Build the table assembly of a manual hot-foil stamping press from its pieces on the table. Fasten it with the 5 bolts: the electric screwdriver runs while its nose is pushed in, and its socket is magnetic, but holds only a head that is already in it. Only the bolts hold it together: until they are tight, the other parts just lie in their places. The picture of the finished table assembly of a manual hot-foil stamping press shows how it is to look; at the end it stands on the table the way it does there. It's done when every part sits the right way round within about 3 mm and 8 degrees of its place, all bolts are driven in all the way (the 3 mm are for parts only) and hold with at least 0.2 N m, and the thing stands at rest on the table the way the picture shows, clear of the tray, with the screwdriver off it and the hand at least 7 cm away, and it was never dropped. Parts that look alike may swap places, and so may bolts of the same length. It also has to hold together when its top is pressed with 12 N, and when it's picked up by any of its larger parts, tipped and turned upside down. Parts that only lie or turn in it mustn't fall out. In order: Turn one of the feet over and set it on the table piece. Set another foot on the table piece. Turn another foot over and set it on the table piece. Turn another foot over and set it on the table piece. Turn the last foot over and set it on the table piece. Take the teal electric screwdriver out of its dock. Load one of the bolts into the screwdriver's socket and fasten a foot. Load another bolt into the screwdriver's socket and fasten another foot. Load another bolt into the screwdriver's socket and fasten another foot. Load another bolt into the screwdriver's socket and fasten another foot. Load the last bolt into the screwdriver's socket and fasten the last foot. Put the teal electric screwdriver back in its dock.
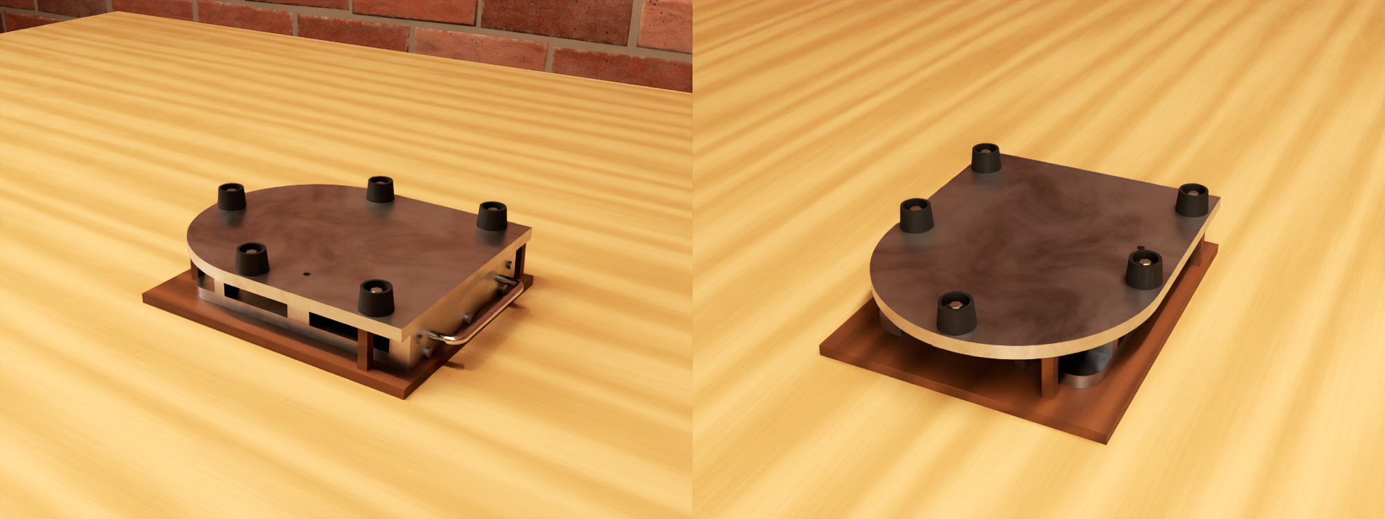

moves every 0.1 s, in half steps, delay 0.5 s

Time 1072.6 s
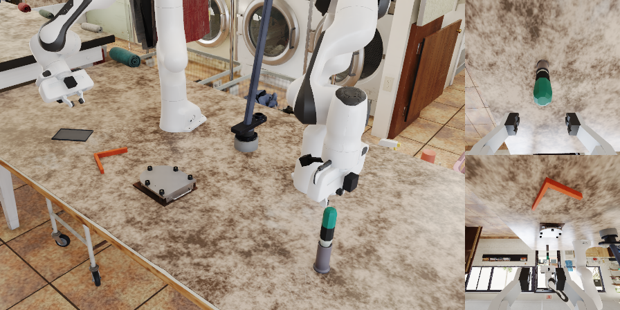C530 R359675641555570455564500577030e420568702 L568671490498600501569501572058e588566594

hold
hold
hold
hold
hold
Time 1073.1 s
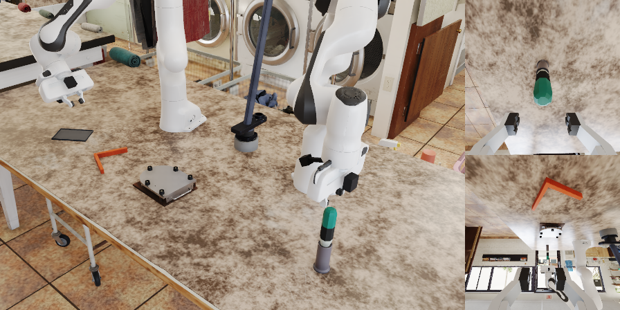C530 R359675641555570455564500577030e420568702 L568671490498600501569501572058e588566594

done
